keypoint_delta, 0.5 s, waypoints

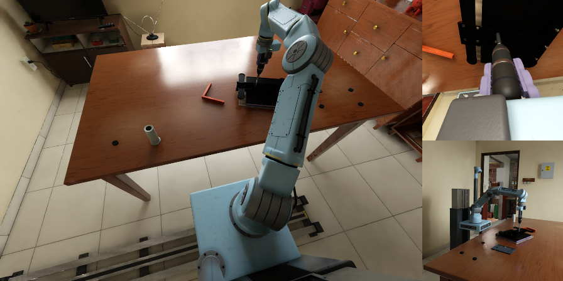R 237 447 745, 1 100 0, 97 -1 24, 33. Base. Camera 637, 0 84 54, 100 0 0

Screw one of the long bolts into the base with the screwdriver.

R502506500528500508465501492 B500500500
